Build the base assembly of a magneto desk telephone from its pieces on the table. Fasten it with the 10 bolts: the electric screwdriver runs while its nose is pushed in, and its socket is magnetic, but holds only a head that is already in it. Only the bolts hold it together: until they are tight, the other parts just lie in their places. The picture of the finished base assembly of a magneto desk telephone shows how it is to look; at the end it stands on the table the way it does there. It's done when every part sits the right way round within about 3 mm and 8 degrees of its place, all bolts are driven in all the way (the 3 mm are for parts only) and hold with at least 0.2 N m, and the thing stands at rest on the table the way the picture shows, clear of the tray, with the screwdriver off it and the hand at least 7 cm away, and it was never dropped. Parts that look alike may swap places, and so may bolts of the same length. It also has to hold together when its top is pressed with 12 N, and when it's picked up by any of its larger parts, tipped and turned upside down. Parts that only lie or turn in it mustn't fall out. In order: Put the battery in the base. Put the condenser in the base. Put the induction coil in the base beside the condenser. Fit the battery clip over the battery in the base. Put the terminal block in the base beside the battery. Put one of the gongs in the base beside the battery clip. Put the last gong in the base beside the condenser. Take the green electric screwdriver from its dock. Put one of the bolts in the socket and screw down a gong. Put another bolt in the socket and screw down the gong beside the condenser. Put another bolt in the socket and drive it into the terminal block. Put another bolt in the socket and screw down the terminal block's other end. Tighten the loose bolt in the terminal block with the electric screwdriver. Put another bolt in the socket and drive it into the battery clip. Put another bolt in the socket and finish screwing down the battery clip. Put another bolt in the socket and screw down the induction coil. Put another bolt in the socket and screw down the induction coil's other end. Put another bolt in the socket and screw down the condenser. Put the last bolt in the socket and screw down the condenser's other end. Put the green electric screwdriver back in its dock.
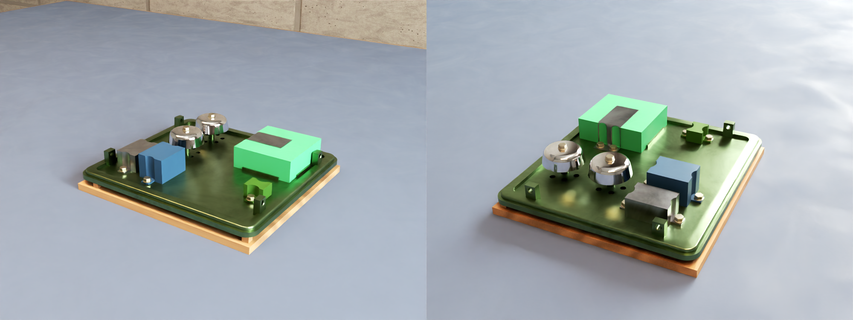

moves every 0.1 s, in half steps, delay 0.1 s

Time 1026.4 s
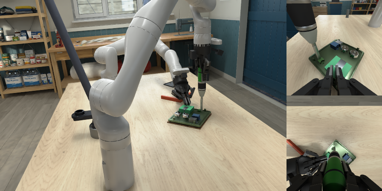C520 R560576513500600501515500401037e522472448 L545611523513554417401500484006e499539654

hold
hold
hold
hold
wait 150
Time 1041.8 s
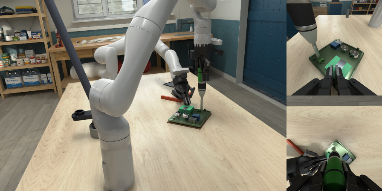C520 R560576513501600501515501401037e521472448 L545611523513554417401500484006e499539654

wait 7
R498504499
R498510499
R498512499
hold
hold
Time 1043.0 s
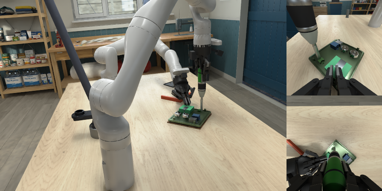C520 R560577512501600501515501401037e521472447 L545611523513554417401500484006e499539654

hold
hold
hold
hold
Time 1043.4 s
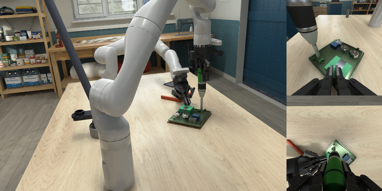C520 R560577512501600501515501401037e521472448 L545611523513554417401500484006e499539654

hold
hold
hold
R500504500
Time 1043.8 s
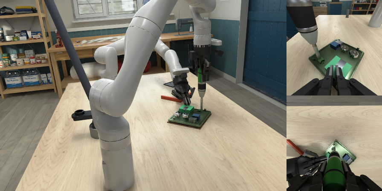C520 R560577512501600501515501401037e521472447 L545611523513554417401500484006e499539654

R501500498
R501498498
hold
hold
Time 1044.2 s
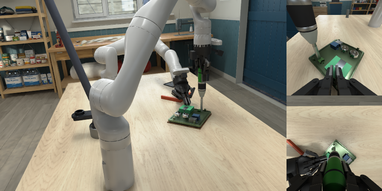C520 R560577512501600501515501401037e521472447 L545611523513554417401500484006e499539654

hold
hold
hold
hold
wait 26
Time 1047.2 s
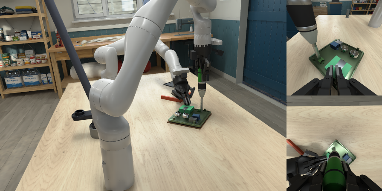C520 R560577512501600501515501401037e521472447 L545611523513554417401500484006e499539654

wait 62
R500500500
R500498500
R500496500
R500492500
R502488501
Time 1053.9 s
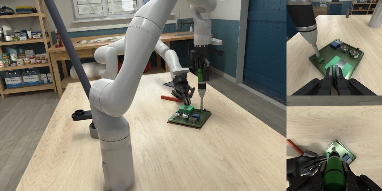C520 R560577512501600501515501401037e521472447 L545611523513554417401500485006e499539654

R502482501
R504476502 L499504502
R503478499 L499500502
R503480499 L499488502
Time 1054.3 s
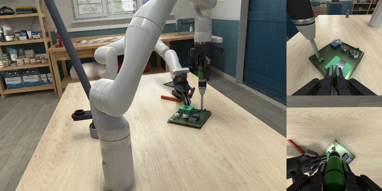C520 R561574512501600501515501401037e521471447 L545611523513554417401500484006e499539654

R503480499 L501472503502496505500
R501486498 L501458510502490513500
R498488499 L499454522503484524500
R496484500503500499500 L499456540505476537500
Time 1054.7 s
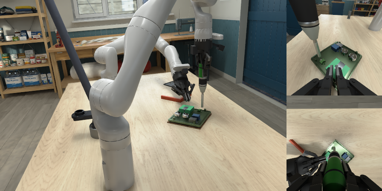C520 R561571512501600501515501401037e521471446 L545603526513557419403491478006e497528653

R491474500508500498500 L501460553505468546500
R481462501514500496500 L503468563507460551500
R469450506520500497500 L503478570507456554500
R452442517527498496500 L502486576507454554500
